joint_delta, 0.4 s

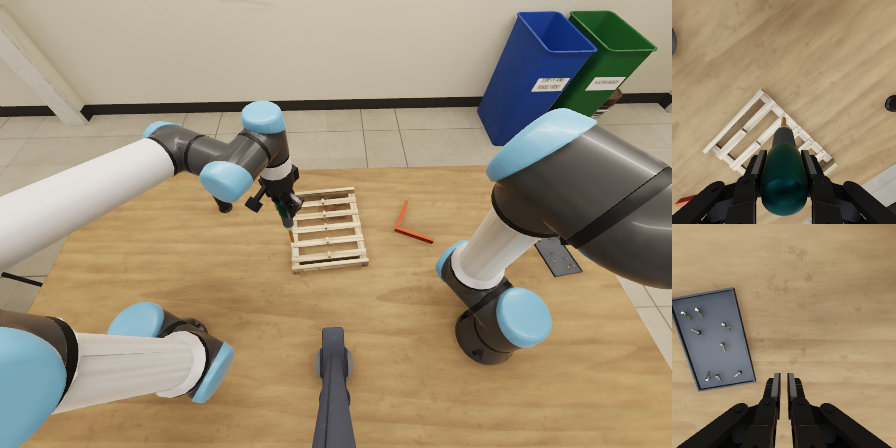R joints -60 -9 140 130 91 -59, 335 -631 83, -3 1 -100, 1 100 1, 7. L joints 27 -10 117 106 90 -13, 358 119 227, -1 1 -100, 64 77 0, 37. Camera -91 -2 850, 53 -2 -85, -3 -100 0

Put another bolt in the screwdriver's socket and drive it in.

R342540500569389263501 L501500498498501501490
